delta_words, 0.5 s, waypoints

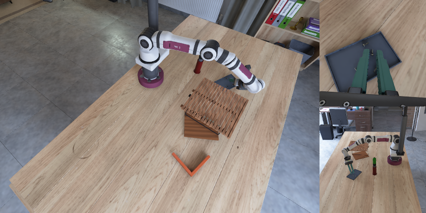R 469 690 593, 5 68 73, 100 0 -7, 13. Camera 725, 0 87 50, 100 0 0

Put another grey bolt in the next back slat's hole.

R right 1 down 17 away 10 ccw 1
